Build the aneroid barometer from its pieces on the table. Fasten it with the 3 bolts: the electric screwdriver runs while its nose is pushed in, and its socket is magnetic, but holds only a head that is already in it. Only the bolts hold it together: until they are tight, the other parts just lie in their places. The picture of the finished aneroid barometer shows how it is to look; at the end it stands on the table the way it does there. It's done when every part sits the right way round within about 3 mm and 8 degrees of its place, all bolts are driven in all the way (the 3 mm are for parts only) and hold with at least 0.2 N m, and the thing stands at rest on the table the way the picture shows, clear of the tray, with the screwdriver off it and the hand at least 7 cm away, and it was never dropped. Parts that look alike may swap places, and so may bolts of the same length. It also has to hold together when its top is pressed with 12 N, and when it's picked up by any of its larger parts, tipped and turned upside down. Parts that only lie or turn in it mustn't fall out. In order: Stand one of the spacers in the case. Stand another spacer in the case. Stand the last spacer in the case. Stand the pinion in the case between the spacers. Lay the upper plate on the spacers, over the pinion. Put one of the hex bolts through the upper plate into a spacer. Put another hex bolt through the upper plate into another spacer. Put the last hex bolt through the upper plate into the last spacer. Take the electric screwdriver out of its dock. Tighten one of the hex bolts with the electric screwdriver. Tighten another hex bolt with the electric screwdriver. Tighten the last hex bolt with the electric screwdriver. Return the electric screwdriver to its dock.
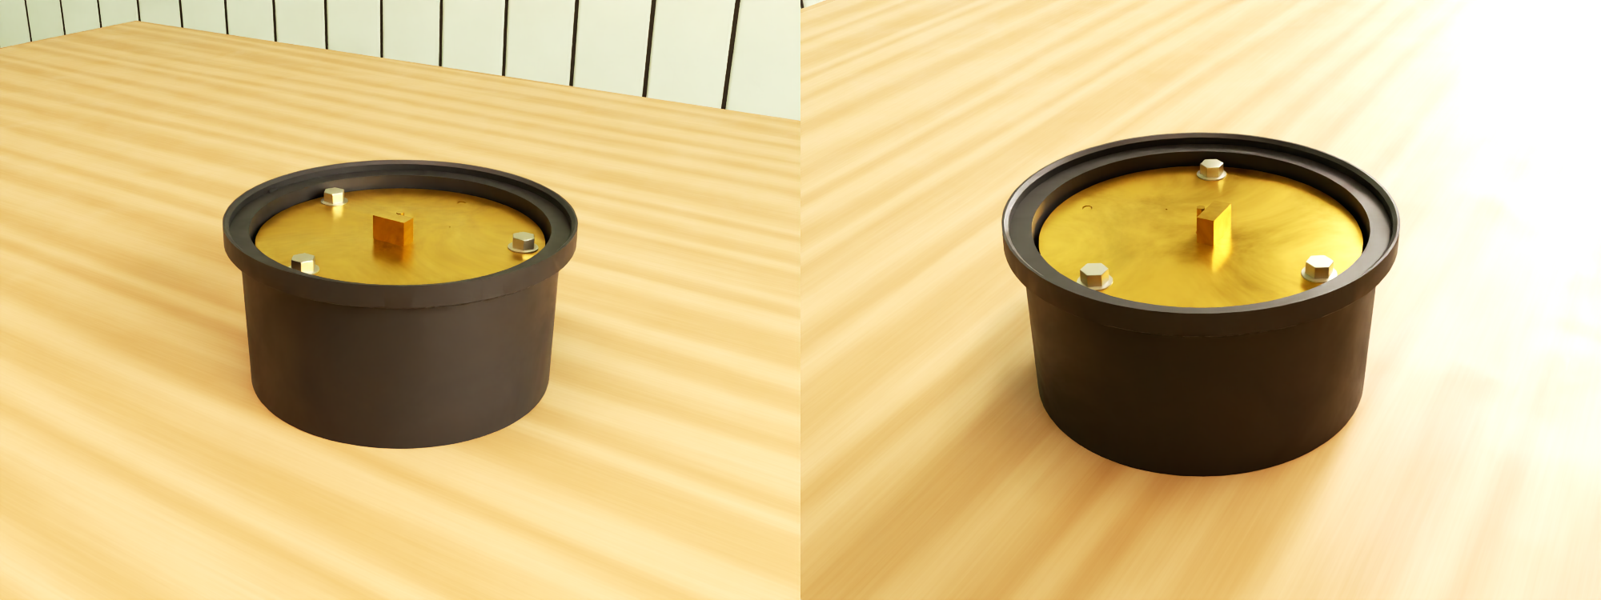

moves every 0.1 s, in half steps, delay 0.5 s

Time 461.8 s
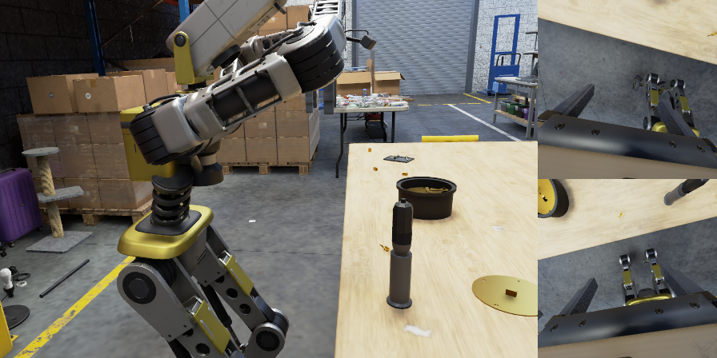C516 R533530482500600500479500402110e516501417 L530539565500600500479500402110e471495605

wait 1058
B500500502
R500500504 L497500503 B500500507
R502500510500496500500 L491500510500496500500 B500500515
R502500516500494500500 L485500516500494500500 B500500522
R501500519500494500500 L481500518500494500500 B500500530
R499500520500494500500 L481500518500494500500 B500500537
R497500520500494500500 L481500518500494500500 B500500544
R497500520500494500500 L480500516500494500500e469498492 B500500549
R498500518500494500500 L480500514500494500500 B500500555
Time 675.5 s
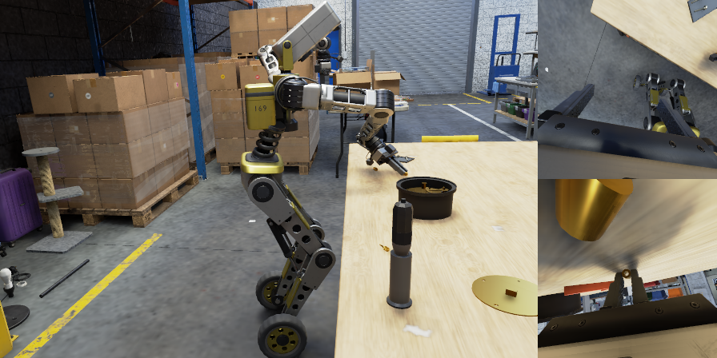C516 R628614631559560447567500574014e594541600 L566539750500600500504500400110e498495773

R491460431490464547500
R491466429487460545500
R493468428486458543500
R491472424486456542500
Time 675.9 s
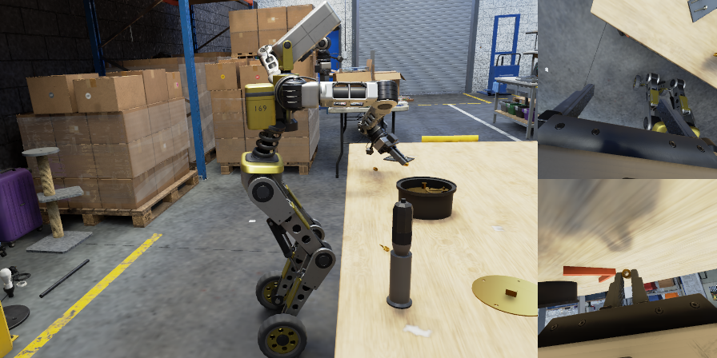C516 R627602628557566451562505578014e595532591 L566539750500600500504500400110e498495774

R491474424487454541500e450470429
R490476422490452538500
R490476421490450536500
R490480416489448534500
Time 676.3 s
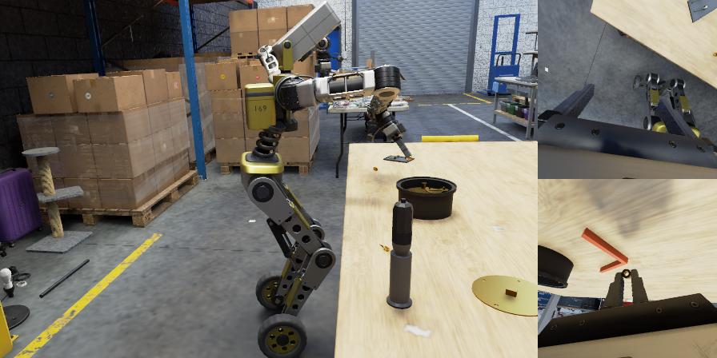C516 R626593614544580460534527590014e589520571 L566539750500600500504500400110e498495774

R492482415488448532500
R491486414488446530500e443498449
R491488414487446528500
R492492415486444525500
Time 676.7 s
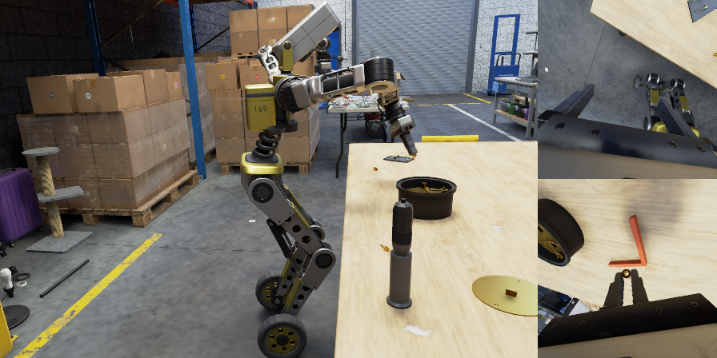C516 R624587598532588465493539592014e578514555 L566540750500600500504500400110e498495773

R490496416484444525500e449526461
R490500416481446524500
R490504416480446522500
R491504418479446523500
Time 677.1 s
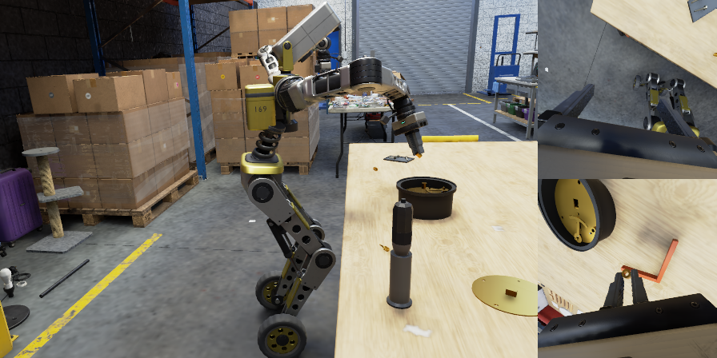C516 R622583580523592469451539578014e566514542 L566539750500600500504500400110e498495773

R492506422477446524500e465524481
R492510426475446524500
R493514428475448524500
R493516428472450523500
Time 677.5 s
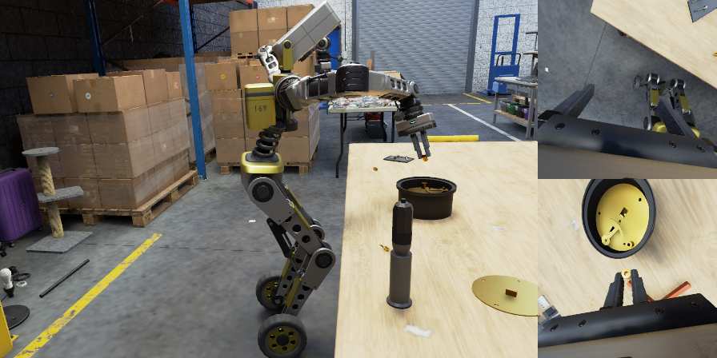C516 R620582562520592467419534547014e555518534 L566539750500600500504500400110e498495774

R493520428470452522500
R494534438470458517500
R496550455477468513500e487524494
R497552474485482506500
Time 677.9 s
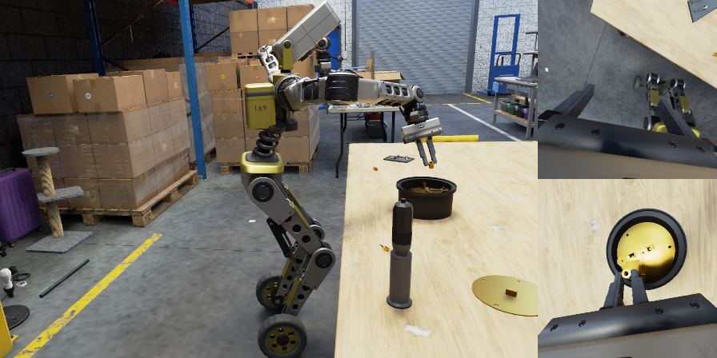C516 R618584545519590460403523506014e547522530 L566539750500600500504500400110e498495774

R498540490494492502500
R502522499
R500510500
hold
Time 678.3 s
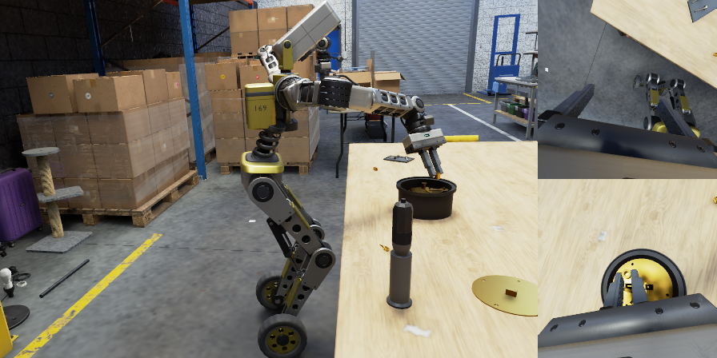C516 R617589530521583448405505470014e543525528 L566539750500600500504500400110e498495774

hold
hold
hold
hold
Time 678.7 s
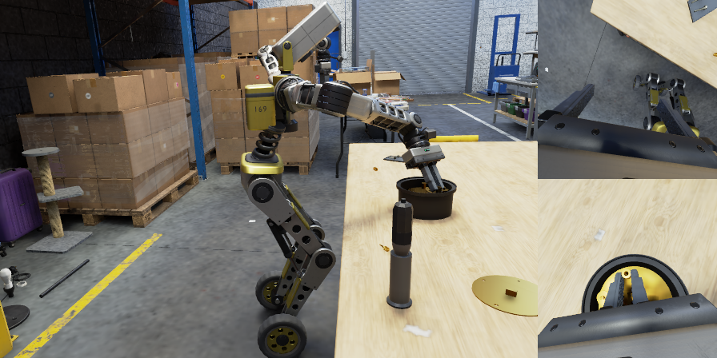C516 R617597526523580445408500461014e543528528 L566539750500600500504500400110e498495773

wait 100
R503508497
R507522489
R505526485
R503514490499500498500
hold
hold
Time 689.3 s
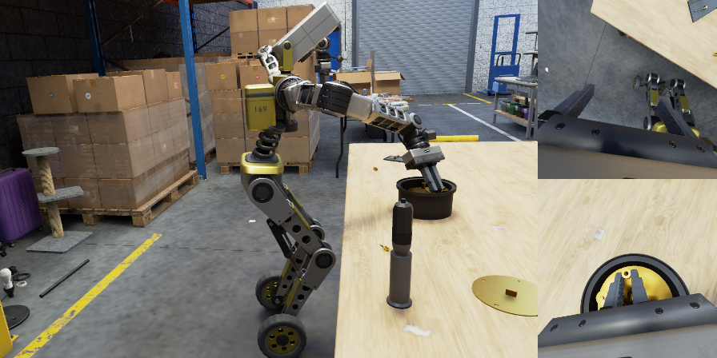C516 R616598526523580445408500461014e543528528 L566539750500600500504500400110e498495773

hold
R500500500
hold
hold
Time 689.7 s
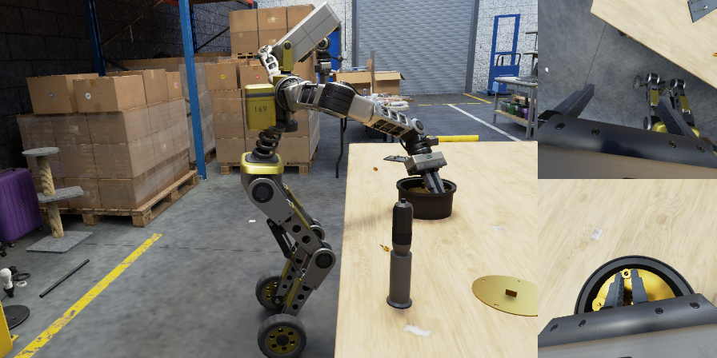C516 R617602524523580445408500461014e544529528 L566539750500600500504500400110e498495773

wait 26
R500500500500500500514
R500500500500500500504
R500500500500500500496
hold
R500500500500500500496
hold
hold
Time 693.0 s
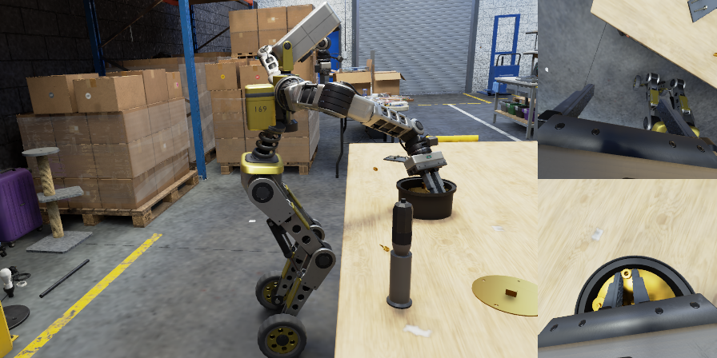C516 R617602524524580445408501461028e544529528 L566539750500600500504500400110e498495773

R500492500
R500480500
R498464505
R496452508500500500503
